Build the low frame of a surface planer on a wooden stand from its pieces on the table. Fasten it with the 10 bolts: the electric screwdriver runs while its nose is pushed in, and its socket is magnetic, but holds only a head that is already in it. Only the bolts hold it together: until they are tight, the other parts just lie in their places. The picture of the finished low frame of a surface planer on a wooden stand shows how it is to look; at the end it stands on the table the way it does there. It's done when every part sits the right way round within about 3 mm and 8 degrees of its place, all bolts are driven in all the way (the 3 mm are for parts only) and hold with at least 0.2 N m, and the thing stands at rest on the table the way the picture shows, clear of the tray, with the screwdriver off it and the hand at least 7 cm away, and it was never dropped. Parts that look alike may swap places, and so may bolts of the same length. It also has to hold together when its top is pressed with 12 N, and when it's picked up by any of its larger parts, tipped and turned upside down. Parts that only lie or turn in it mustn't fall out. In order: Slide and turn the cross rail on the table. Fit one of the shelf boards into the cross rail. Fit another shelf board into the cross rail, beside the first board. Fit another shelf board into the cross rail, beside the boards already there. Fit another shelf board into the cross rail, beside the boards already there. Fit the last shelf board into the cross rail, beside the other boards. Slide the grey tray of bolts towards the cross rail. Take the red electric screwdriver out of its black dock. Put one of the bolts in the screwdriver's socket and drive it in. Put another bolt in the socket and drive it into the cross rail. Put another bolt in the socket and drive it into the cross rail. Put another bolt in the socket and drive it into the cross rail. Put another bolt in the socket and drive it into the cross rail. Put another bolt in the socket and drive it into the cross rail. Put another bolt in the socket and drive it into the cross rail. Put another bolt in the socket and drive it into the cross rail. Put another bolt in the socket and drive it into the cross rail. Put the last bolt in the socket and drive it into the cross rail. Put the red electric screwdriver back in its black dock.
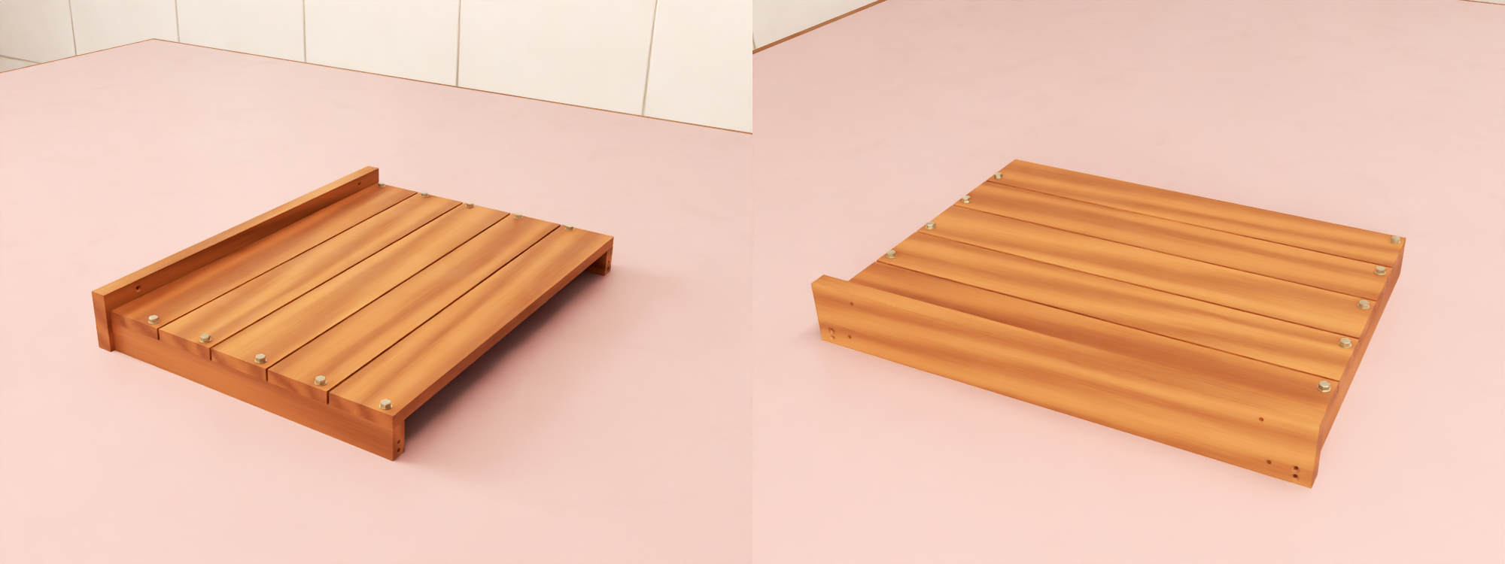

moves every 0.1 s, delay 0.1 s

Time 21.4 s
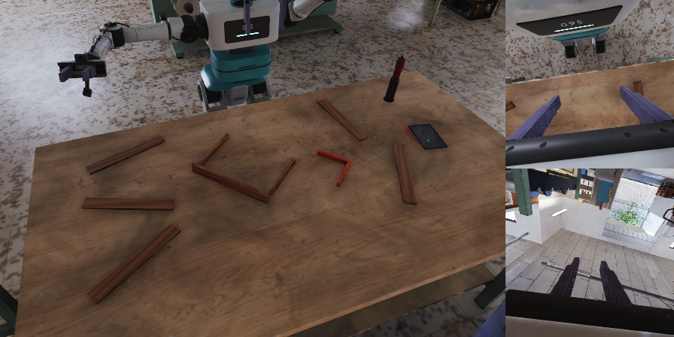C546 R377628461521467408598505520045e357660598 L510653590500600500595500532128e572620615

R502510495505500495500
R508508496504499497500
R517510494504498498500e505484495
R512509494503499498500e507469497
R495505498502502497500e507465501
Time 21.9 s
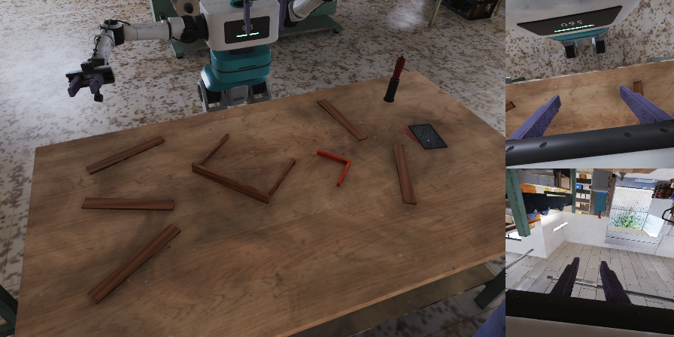C546 R382635457520474406597495522045e359656595 L510653590500600500595500532128e572620615

R491505500503502497500e506475502
R497507498504501498500
R504512494505501496500e507486496
R511524490509501492500e514477490
R516534487513501490500e520473485
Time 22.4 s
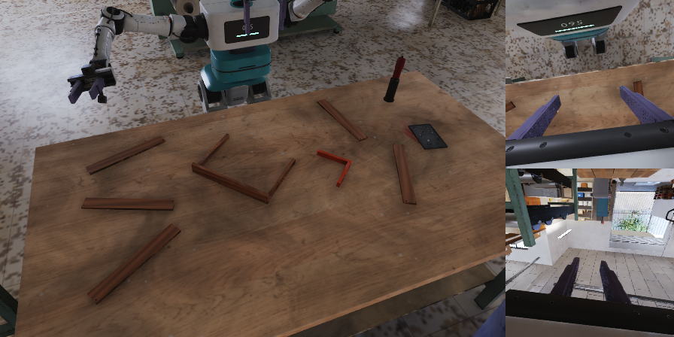C546 R381640455516480403597486519045e362644595 L509653590500600500595500532128e572620615

R519538485514500489500e525473481
R519538485514500488500e529476479
R518538485514501488500e529482478
R517536485514501489500e528488479
R517535485515501489500
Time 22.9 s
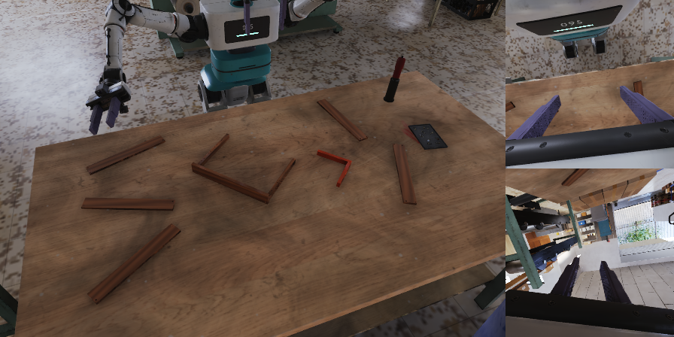C546 R391661447513502401591461511045e376631584 L510653590500600500595500532128e572620615

R519535487515501489500
R522533492515500491500
R526531498516499493500
R531529506517499495500
R535528511517499496500
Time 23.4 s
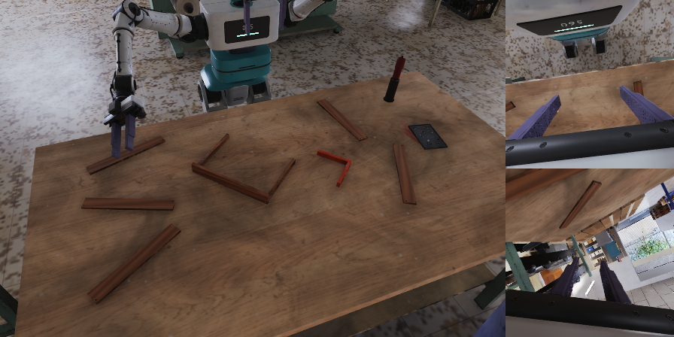C546 R403679442515528405583444497045e385631575 L509653590500600500595500532128e572620615

R537526513517498497500
R537527515518498497500
R539527517519498497500e509500494
R540526517518497497500
R537526516518498497500e503513490
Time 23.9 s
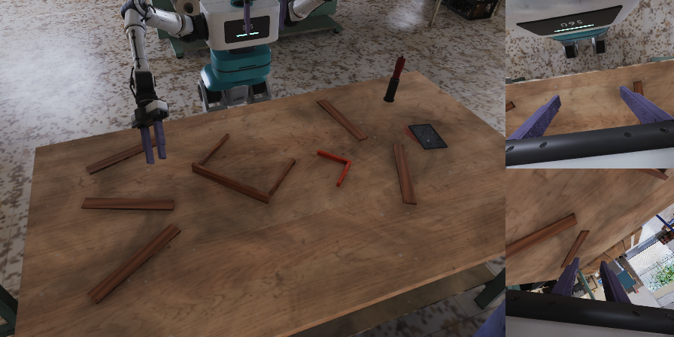C546 R425694450521557420579443480045e394627572 L510653590500600500595500532128e572620615

R536526518518498498500
R535522521518498499500e508512489
R532517524517498500500
R525513529517499502500e509504494
R520509534517498504500e507502496
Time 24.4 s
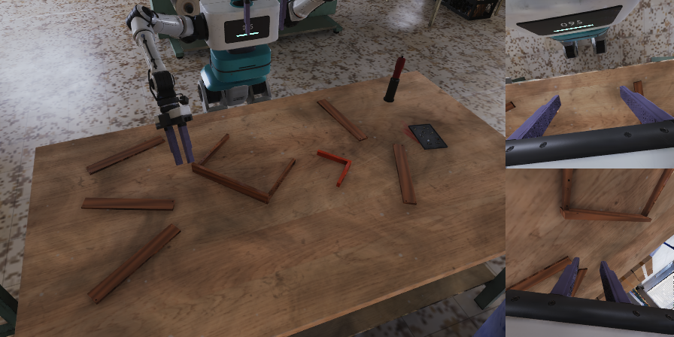C546 R443706462524579444579450464045e399632566 L509653590500600500595500532128e572620615

R514504537516499506500e508497498
R512502538516499508500e510496498
R511500538517499509500
R510500539517499508500e514500495
R511499540517499508500
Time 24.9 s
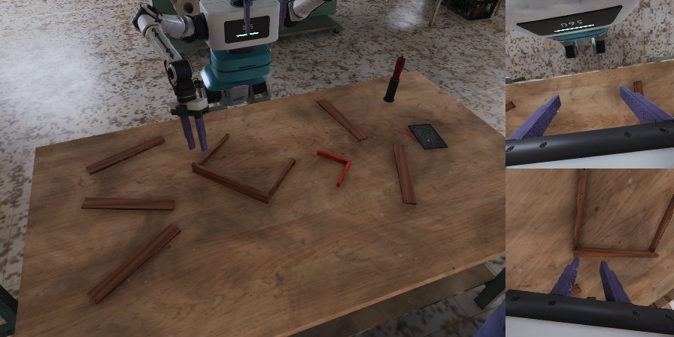C546 R451707482513595472584474453045e404631565 L510653590500600500595500532128e572620615

R511500540516499508500e514503494
R512499535514499507500e509510491
R508500528512500506500e506515490
R505500518508500504500e505513493
R503500511505499502500
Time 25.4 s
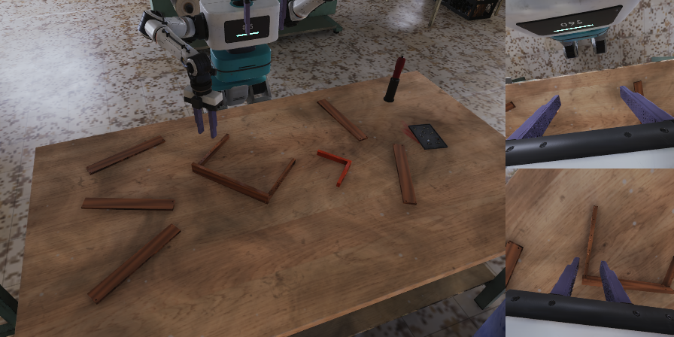C546 R457707500501600497587498450045e409634561 L509653590500600500595500532128e572620615

hold
hold
hold
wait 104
R500501500
R501504500499500501500
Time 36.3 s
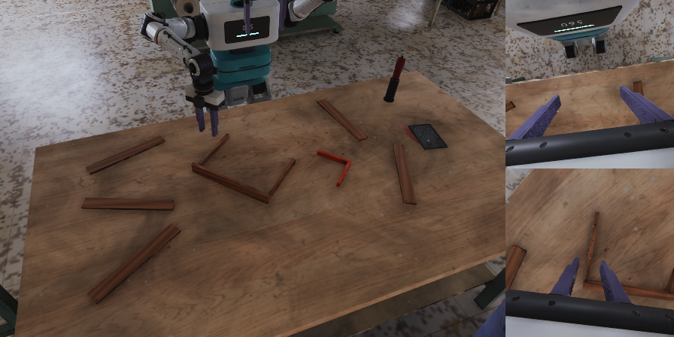C546 R457707502500600500587500451045e410636561 L510653590500600500595500532128e572620615

R501508500498500502500
R501514501496500502500
R502521502495500503500
R502526502494501503500
R501529500494501503500
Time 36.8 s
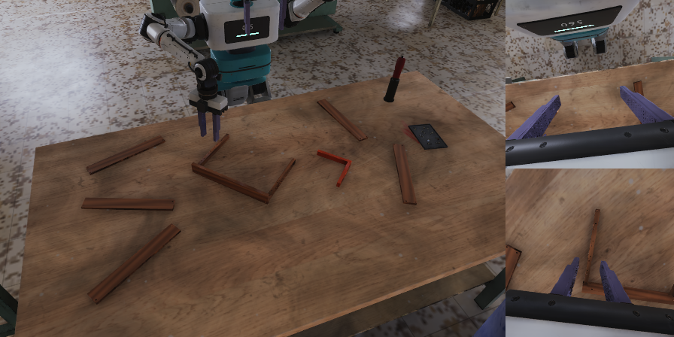C546 R458715503496600494587501450045e410636561 L509653590500600500595500532128e572620615

R501528499496500502500e499510496
R501526498498500501500
R500522497
R498517498
R498512498
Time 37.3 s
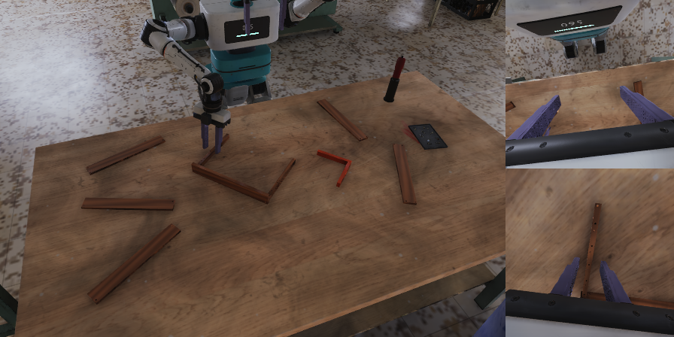C546 R458729502493599489586501450045e410641559 L510653590500600500595500532128e572620615

R498509499
R499507500
R500504500
R501502500
hold
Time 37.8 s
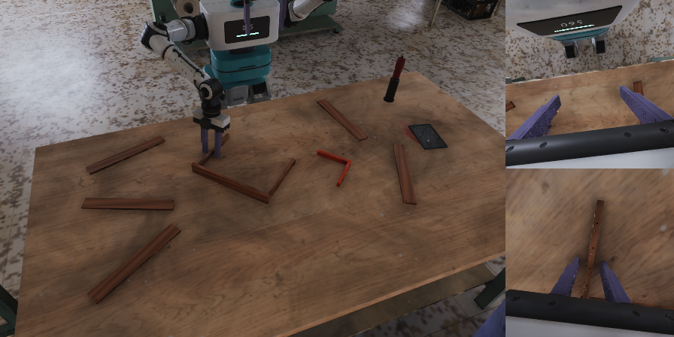C546 R458733501493599489586501450045e410643558 L510653590500600500595500532128e572620615

R500500500
R500499500500500500460
R500499500500500500460
R500500500500500500460
R500500500500500500467
hold
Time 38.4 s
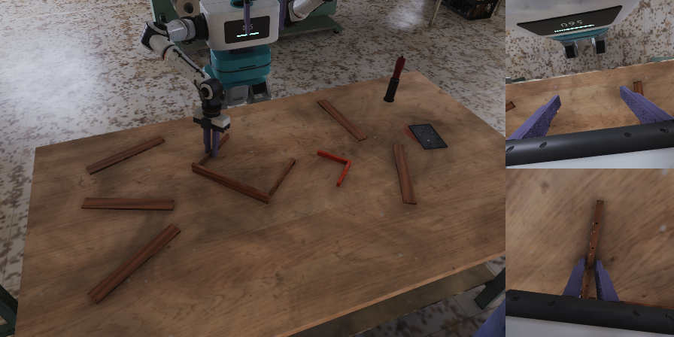C546 R458733501493599489586501450011e410643558 L510653590500600500595500532128e572620615

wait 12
R499501500500499500500
hold
R499501500500498501500
R498500501500497501500
R497500501500495500500
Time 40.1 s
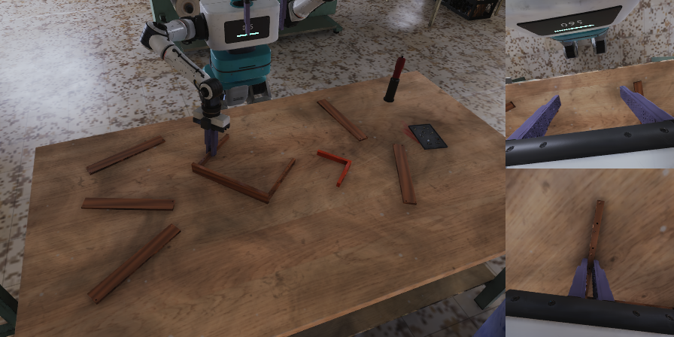C546 R458733501493599488587500451011e410643558 L510653590500600500595500532128e572620615

R497500501500493500500
R498500501500492500500
R497501501500492501500
R497500501500491500500
R496500501500490500500
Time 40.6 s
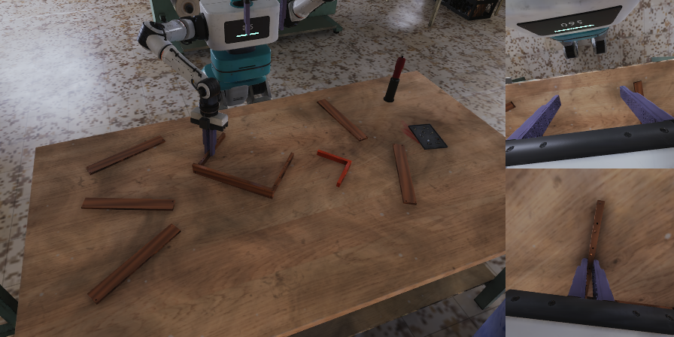C546 R456733502494599487592500460011e407643559 L510653590500600500595500532128e572620615

R497500501500490501500
R497500501500490501500
R495500501501490500500
R495500501501491500500
R496500501500490500500
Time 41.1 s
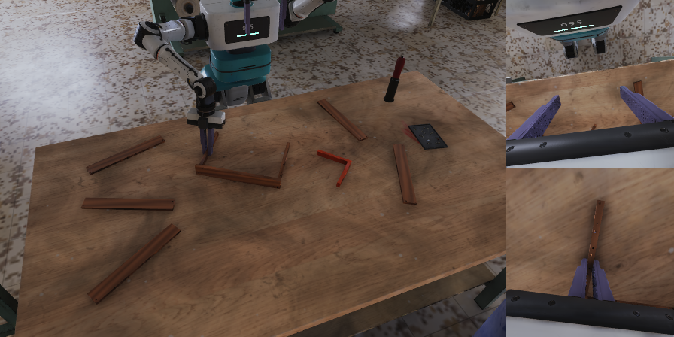C546 R454733502497599487598500478011e403643560 L510653590500600500595500532128e572620615

R496500501500490500500
R496500501500491500500
R496500502500491500500
R495500502500491500500
R495500502500490500500
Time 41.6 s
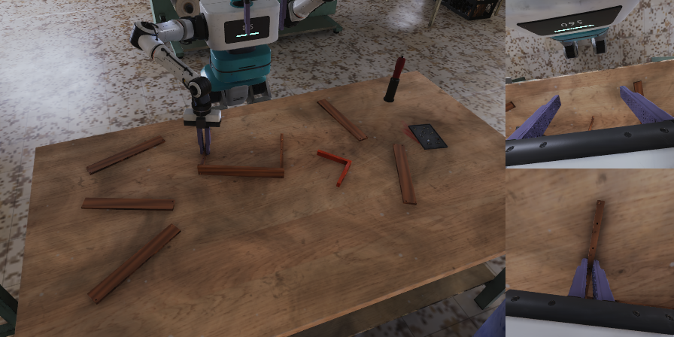C546 R452733503499599486600500495011e399644561 L510653590500600500595500532128e572620615

R496500502500490500500
R497500501500491501500
R498500501501492501500e500495501
R498500502501493500500
R498500501500494500500
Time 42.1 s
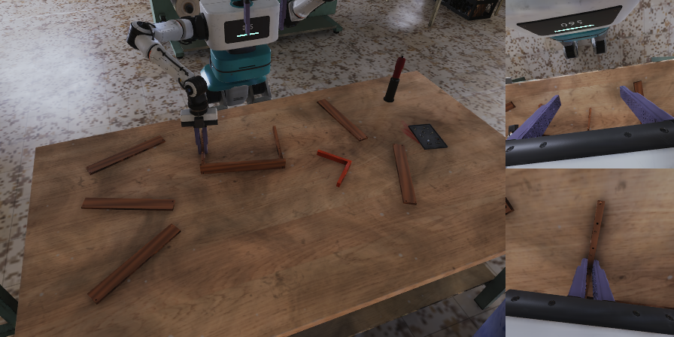C546 R450733504501599486599500511011e397644562 L509653590500600500595500532128e572620615

R498500500500496500500
R498500500500497500500
R499500500500498500500
hold
hold
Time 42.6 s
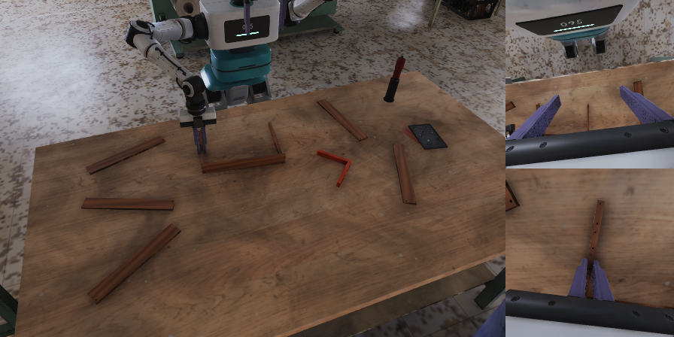C546 R449733504502599486598500518011e395644563 L510653590500600500595500532128e572620615

R500500500
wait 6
R500500500500499500534
hold
hold
hold
hold
hold
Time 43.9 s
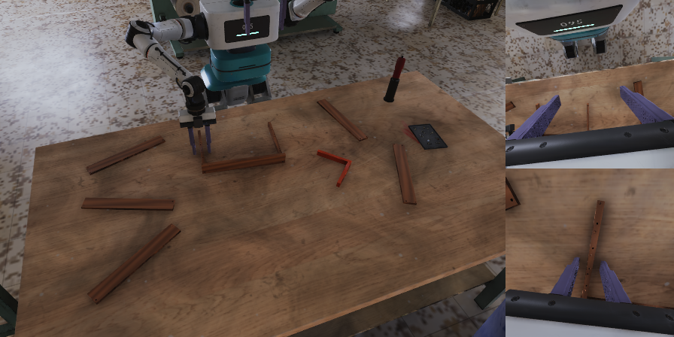C546 R449733504503599486598500519045e395644563 L510653590500600500595500532128e572620615

hold
R500497500
R500493500
R500485500
R500478500
R501469500
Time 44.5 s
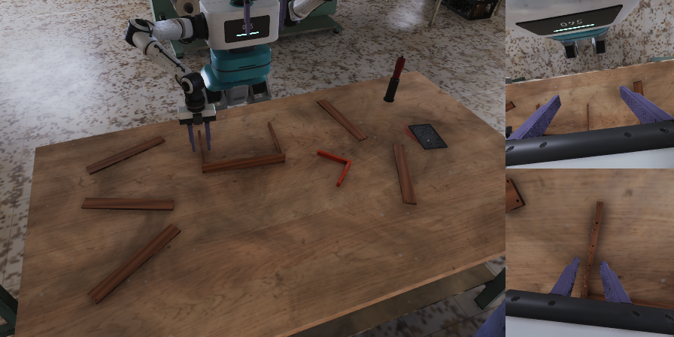C546 R449728504503599486598500519045e395642563 L509653590500600500595500532128e572620615

R500464501
R500464500
R499468499
R500477499
R500486500
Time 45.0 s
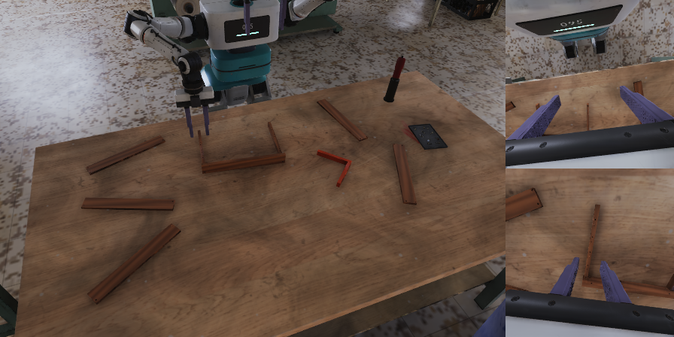C546 R449710504503599486598500519045e394636566 L510653590500600500595500532128e572620615

hold
hold
hold
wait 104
R499499500
R497498499500501501500
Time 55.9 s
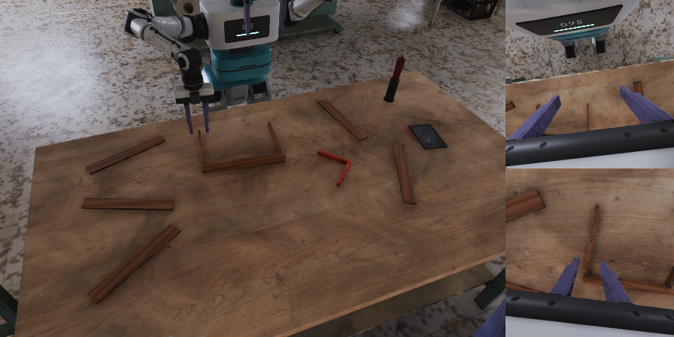C546 R449708504503599487598500519045e395635567 L510653590500600500595500532128e572620615

R494497498499502501500
R489494496498503501500
R482491493498504501500e495494507
R476488492497505501500
R472486491496507502500
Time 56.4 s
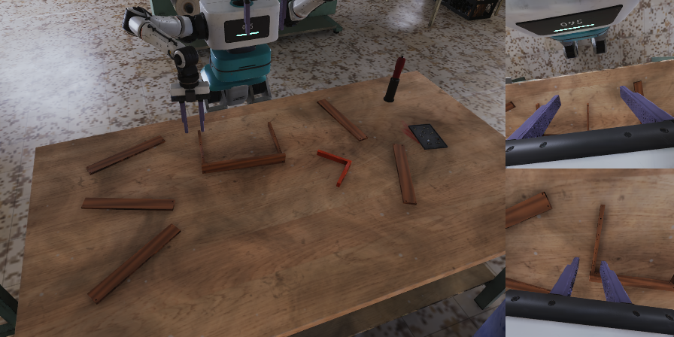C546 R443705502500599484599502515045e393633569 L510653590500600500595500532128e572620615

R467484491496508503500e490492511
R461482491496509503500
R457480493495511502500e485493515
R452479494495512502500
R448478496495513502500e483494518
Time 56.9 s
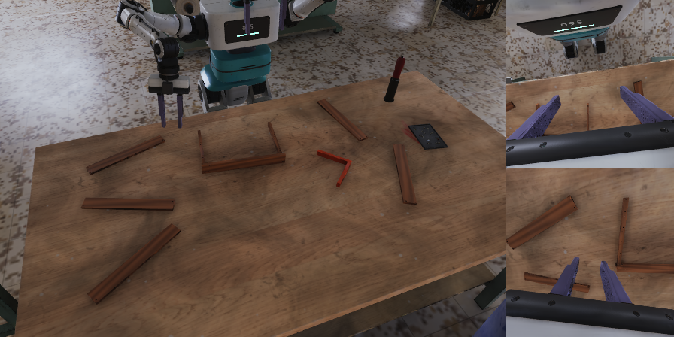C546 R424696498493597477600506498045e386630576 L510653590500600500595500532128e572620615

R445480499496514501500
R443481503496515501500e481498521
R442484506496515501500e481498522
R441486510496516500500
R441491513497516499500e479506523
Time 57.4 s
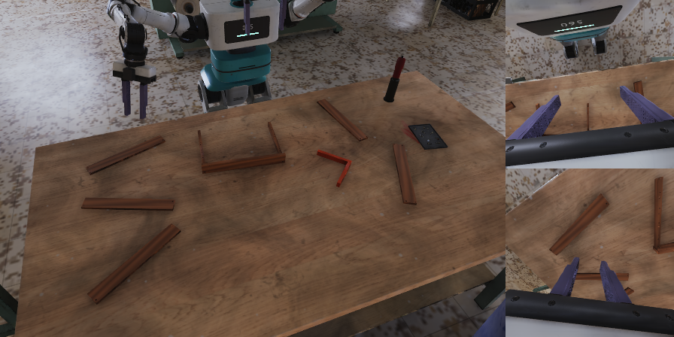C546 R393685499485595472595506471045e375629587 L510653590500600500595500532128e572620615

R442496516498516498500
R446500519499516497500e482511521
R450506520500516497500
R454511521500515496500e483516517
R460517521501514495500
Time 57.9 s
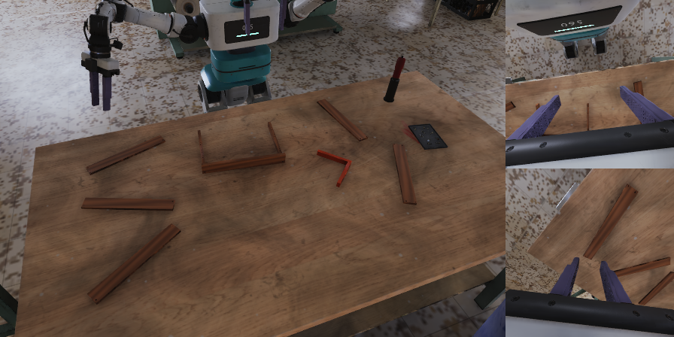C546 R363684508482595473582499443045e364636599 L510653590500600500595500532128e572620615

R467521520502513495500
R474525518503512495500
R480527516503511494500
R487529513503509494500e493524503
R494530509504507494500e495525499
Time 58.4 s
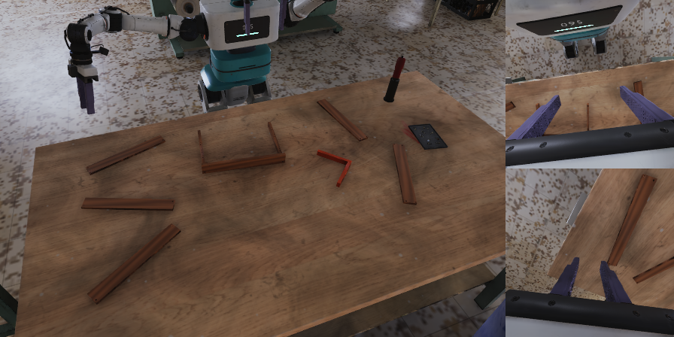C546 R346696519488597479566492425045e356649606 L510653590500600500595500532128e572620615

R501529505504506495500e497525495
R506526502504505496500e500524492
R511524498504504496500
R515521495504502496500
R517517493503501497500e505517485
